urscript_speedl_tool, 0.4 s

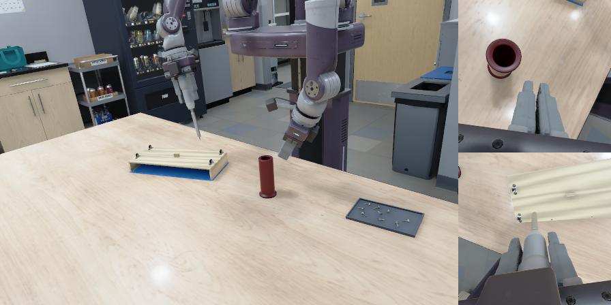R -155 253 1083, 15 97 -17, -93 20 32, 35. L 113 376 859, -35 86 38, 40 -23 89, 7. Base. Camera 487, -4 39 92, 99 10 0

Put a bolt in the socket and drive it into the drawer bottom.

speedl(in_tool([-0.035, 0.034, 0.037, -0.40, -0.22, 0.09]), a=5) # right
rq_move(255) # right
speedl(in_tool([-0.185, -0.080, -0.094, 0.21, -0.40, -0.36]), a=5) # left
rq_move(231) # left
set_base([0.000, 0.000, 0.000])
